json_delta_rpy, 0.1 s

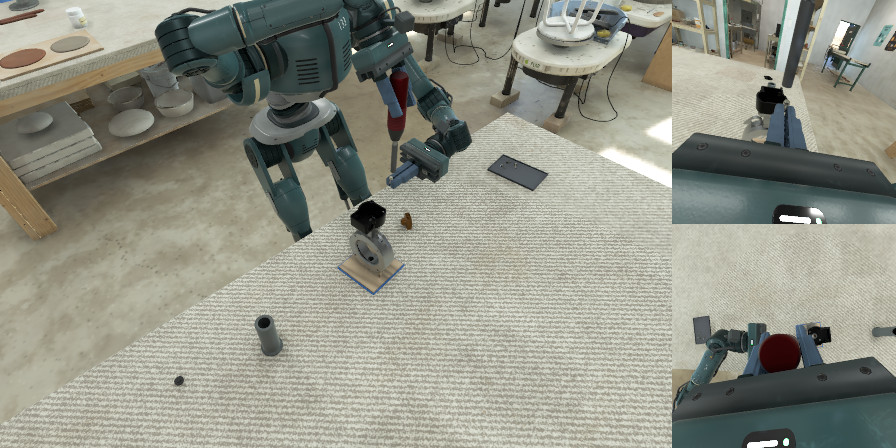R 502 -107 422, 49 10 -87, 20 -98 0, 35. L 487 -101 222, 0 -99 -10, -100 0 0, 3. Base. Camera 973 -618 836, -56 40 -73, 63 78 -5

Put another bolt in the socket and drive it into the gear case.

{"right": {"grip": 0.00}}
